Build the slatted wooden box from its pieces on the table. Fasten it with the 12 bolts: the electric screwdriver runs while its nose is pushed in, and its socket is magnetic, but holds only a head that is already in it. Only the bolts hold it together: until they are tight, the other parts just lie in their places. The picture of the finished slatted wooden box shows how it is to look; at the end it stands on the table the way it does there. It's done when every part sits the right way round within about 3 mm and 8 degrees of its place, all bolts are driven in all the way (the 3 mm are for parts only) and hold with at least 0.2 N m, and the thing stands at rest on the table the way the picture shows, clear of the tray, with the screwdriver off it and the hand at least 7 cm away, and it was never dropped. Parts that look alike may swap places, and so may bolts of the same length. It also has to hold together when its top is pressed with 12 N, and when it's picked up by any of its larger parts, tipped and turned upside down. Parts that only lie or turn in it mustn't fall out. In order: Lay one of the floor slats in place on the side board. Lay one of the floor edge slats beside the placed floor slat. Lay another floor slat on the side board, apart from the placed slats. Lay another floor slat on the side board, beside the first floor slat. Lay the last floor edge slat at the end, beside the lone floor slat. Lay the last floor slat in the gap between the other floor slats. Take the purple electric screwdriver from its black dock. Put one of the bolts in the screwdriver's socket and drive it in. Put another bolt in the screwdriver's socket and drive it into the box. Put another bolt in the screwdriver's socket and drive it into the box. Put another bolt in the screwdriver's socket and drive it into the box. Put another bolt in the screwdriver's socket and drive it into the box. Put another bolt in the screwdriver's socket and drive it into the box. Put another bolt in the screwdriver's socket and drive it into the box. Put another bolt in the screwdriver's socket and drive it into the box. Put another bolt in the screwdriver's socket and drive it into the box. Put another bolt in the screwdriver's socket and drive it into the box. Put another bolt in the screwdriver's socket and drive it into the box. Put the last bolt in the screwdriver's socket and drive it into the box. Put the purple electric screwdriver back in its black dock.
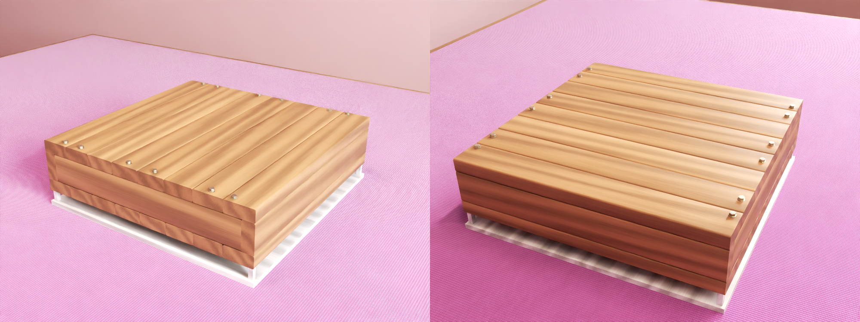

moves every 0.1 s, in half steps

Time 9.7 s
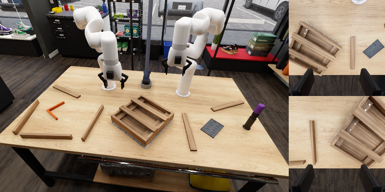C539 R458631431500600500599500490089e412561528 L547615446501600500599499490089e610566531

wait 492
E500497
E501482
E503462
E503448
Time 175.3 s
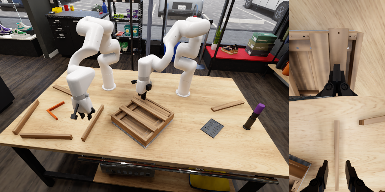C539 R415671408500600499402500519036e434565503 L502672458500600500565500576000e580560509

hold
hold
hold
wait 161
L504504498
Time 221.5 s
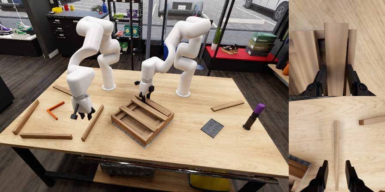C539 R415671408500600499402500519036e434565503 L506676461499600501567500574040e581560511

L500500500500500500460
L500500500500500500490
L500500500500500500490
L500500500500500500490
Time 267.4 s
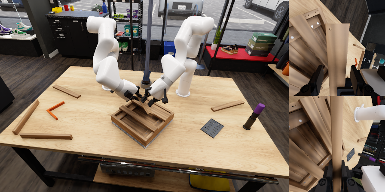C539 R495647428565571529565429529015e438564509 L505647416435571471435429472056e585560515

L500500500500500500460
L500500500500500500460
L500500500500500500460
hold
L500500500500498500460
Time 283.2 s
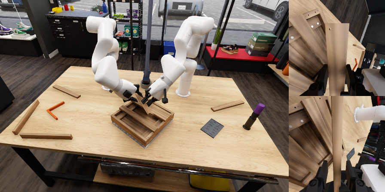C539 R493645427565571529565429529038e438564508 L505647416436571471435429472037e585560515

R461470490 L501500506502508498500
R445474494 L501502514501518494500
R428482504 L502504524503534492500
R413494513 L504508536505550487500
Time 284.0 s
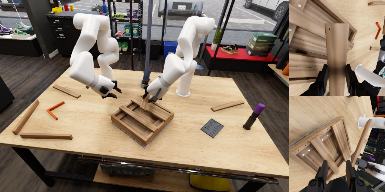C539 R459644433565571528564429529038e426562514 L508650431446583513420445523037e585560512

R397520535 L514512553496576478500
R394520529 L512514555492578479500
R396520529 L510514553488576481500
R393522533 L512514553486578483500
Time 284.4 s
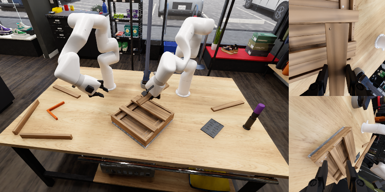C539 R436648440565571528565429529038e422561516 L511653442471591529438459567037e583560508

R395522537 L511512549484574486500
R393526537e508504477 L511510549483576488500
R393524533 L509512547479576490500
R397524531500498502518 L509514547479574492500
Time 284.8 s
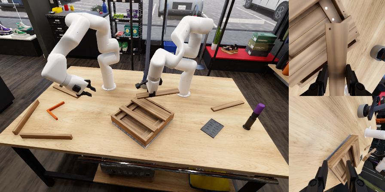C539 R414653447565571528565429529038e422562512 L513656451494596526480474594037e583560511

R397522533498498504500e517514448 L509512547477574496500
R397520537499494506500 L509510551478576498500
R400520547497490508500 L509510549478576502500
R407522556493488513500 L509512547480572504500
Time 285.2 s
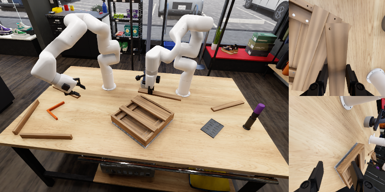C539 R393658456560574530566433534056e424565503 L515658461503599510534489593037e587560521

R414526565490484519500 L510520541483562506500
R419528571488480523500 L510528537487550507500
R417528573488478523500 L507536525490534505500
R413528575486478524500 L501536514494522505500
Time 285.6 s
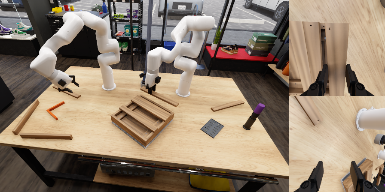C539 R375663471545584530570446547056e418562514 L516664468501600501563499578037e593562529

R413530573484476524500 L499532506
R413532573482476524500 L500524500
R417524567480476522500 L500512498498500500500
R416520567480478522500
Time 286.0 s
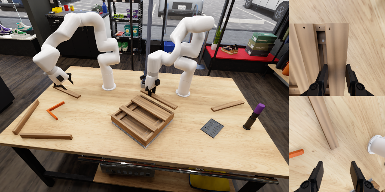C539 R357668487527593524567464564056e407562538 L516669468501600500565500576037e592561527

R413518567480478522500e493518587
R412520565480478520500 L500498500500500500500
R413522567480478520500
R418524567480478518500e502520562
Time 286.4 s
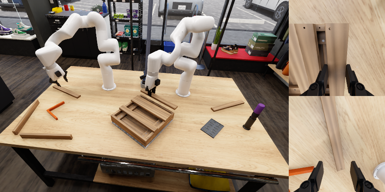C539 R339673501511598515560482578056e407565552 L516669468500600500565500576037e592561527

R420522567478478516500
R426518558479480514500
R440514546483484514500
R457512535487490509500
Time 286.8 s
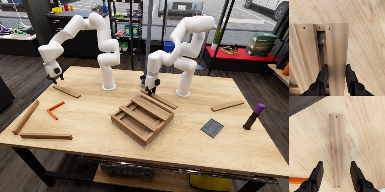C539 R325676513501600503550497587056e406570562 L516669468500600500565500576037e592561527

R474506521491494507500
R487502507
hold
R498500500
hold
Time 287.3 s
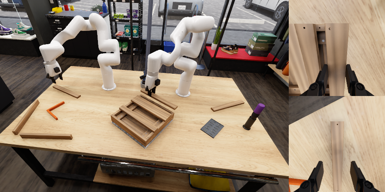C539 R323677515499600500548501588056e406571565 L516669468500600500565500576037e592561527

hold
hold
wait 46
L496500496
L491504491
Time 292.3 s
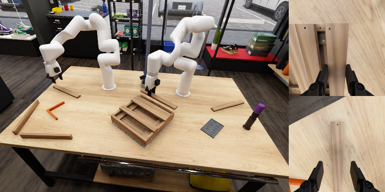C539 R323677515499600500548501588056e406571565 L516669468500600500565500576037e592561527

L484510486
L482518482
L482522482500498502500
L487524487
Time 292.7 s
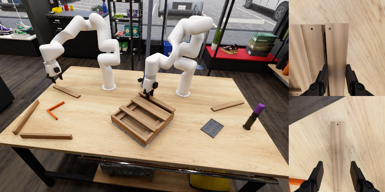C539 R323677515499600500548501588056e406571565 L513672465500600501564499576037e587560520

L491520491
L495516492
L497508494
hold
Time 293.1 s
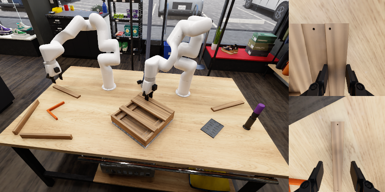C539 R323677515499600500548501588056e406571565 L511675463499600500564500577037e585560517

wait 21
L500500498
hold
hold
hold
hold
hold
hold
hold
hold
hold
L500500498500500500514
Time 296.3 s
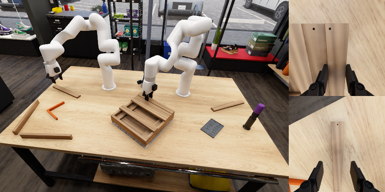C539 R323677515499600500548501588056e406571565 L511675463499600500565500576037e585560517

L500500498500500500509
hold
hold
hold
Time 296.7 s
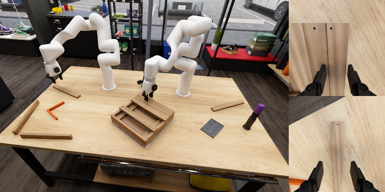C539 R323677515499600500548501588056e406571565 L511675463499600500564500576047e585560517

hold
hold
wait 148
R500508498
R500522498e486506501
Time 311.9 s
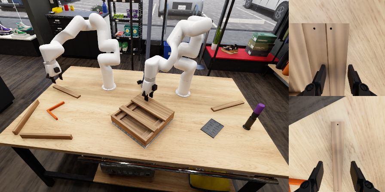C539 R323677515499600500548501587056e406571565 L511675463499600500565500576046e585560517

R502542498
R502560500500500500500
R502566500
R503562506
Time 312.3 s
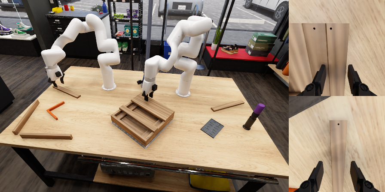C539 R323688515500600500548500588056e399573564 L511675463499600500565500576046e585560517

R500548504
R500530500
R500516498
hold
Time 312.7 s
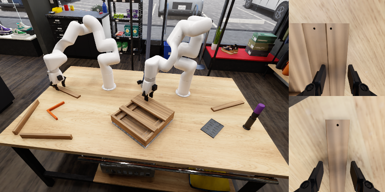C539 R323695515499600500548500588056e395575564 L511675463499600500565500576046e585560517

R500502500
hold
R500500500500500500460
R500500500500500500460
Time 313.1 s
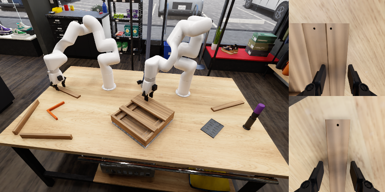C539 R323696515499600500548501588052e395575564 L511675463499600500565500576046e585560517

R500500500500500500460
R500500500500500500460
R500500500500500500461
hold
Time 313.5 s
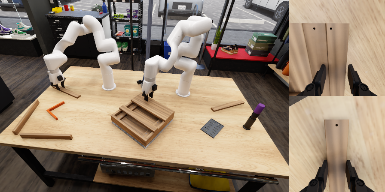C539 R323696515499600500548501588037e395575564 L511675463499600500565500576046e585560517

hold
hold
hold
hold
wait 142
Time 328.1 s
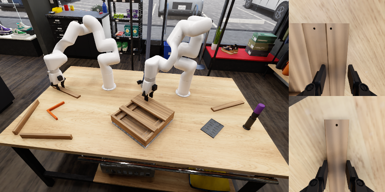C539 R323696515499600500548500588037e395575564 L511675463499600500565500576046e585560517

R500494500 L500494500
R502486500 L500488502
R502470498 L500476500
R504454496 L504466500
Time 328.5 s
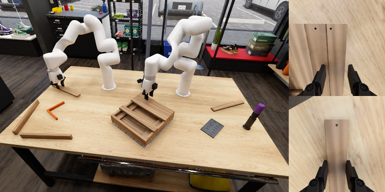C539 R323692515499600500548501588037e397574563 L512672463499600500565500576046e586560518

R513444491e540484500 L517458494
R528444481 L535456492
R549452467 L561466486
R564460455e547492511 L579476482
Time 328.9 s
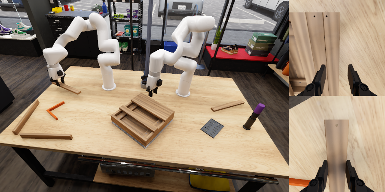C539 R331681510499600500548501588037e407570563 L521664461499600500565501576046e592561527

R581466447 L598486478
R585468443 L604488475
R588468437e531512529 L612494472e522520552
R586468437 L612498472
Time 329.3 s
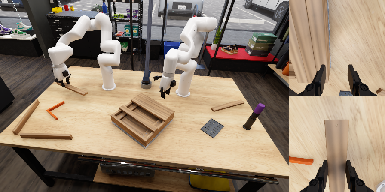C539 R348674498499600500548501588037e416571568 L542662455499600500565501576046e599565538

R586468437 L614498474
R586472437e504514522 L614494476
R586472439 L608492475
R590470436 L608494473500500498510
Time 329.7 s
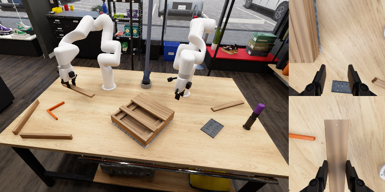C539 R366668485499600500548501588037e418574572 L565661450498600501565501576046e601569546

R590470436501500494500 L604496475500496496500
R594472434505500489500e467486475 L607498481500492496500
R590474436512502481500 L604504491500484498500
R592474436519504470500 L607510501500476498500
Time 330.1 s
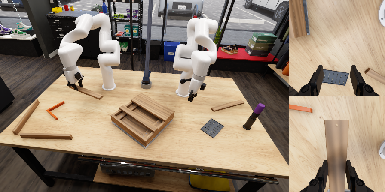C539 R386663472508600506549491587037e414571568 L587661447499600501558500581056e599570549

R594472436526508459500 L608518515500466498500
R596472436529508453500e478456366 L605520525500460498500
R596470434531508449500 L604524531500456498500
R596468434531510449500 L606524535500456498500e454498501
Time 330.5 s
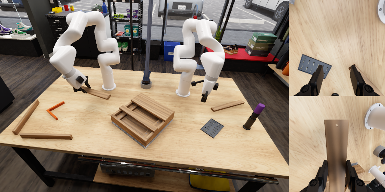C539 R406657459540588525545458579037e410562542 L609665453499600500533500594056e592572553

R596464436531510447500 L608524535502456498500
R590462440529510447500 L604522531500456496500
R592460436528510445500 L606524533500454496500
R594462434528510445500 L606528535500454498500
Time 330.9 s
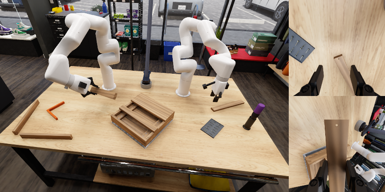C539 R426649447569562537529429564037e422562511 L631670460499600500502500600056e586569548

R590468436527510447500 L606530531502456498500
R586468439525510449500 L605530527502458498500
R571472448521508456500 L595524524500462498500
R552478462514508464500 L577516524500470498500
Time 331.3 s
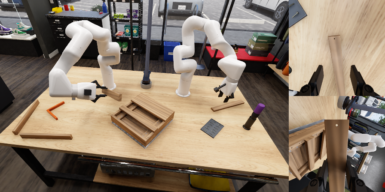C539 R442643436586530541506414550037e428572490 L651676466499600500474499596056e588563534

R528488477510506477500 L550510517500480498500
R515494488505504487500 L531506509500488498500
R504498496 L512502501500494498500
R500500498 L506500499
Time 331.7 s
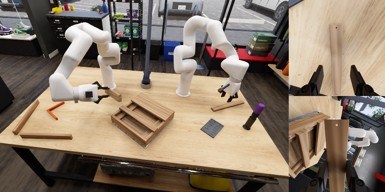C539 R446642433589521540500412547037e428574486 L657677468499600501466499594056e590562530

hold
hold
hold
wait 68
R504502498496496500500
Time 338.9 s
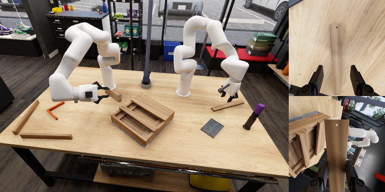C539 R445642433589522540500412547037e428574486 L657677467500600500466500594056e590562529

R509506493488490503500
R519508488476480504500
R524510481467470508500
R534512474456460507500
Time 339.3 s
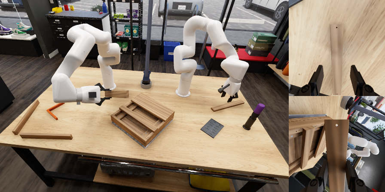C539 R450644430581533549494422563037e430575485 L657677467500600501466499594056e590562529

R541516468448452505500
R547518465444448502500
R546516463443444498500
R540516464447444495500
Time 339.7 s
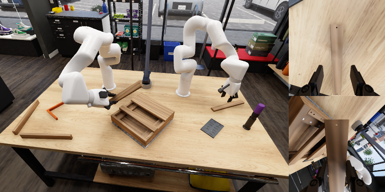C539 R457647424563552558470447580037e435578482 L657677467500600501466499594056e590562529

R538516464449442495500
R539518466451440495500e533516492
R536516464453440493500
R539516466455438491500
